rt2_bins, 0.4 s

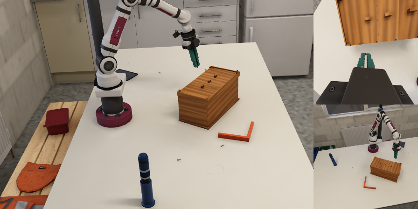R 400 169 187, 21 3 -98, -70 -69 -17, 6. Camera 363 -1603 975, -8 87 -49, 100 5 -8

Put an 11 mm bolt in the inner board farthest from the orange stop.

0 133 98 120 86 126 133 254
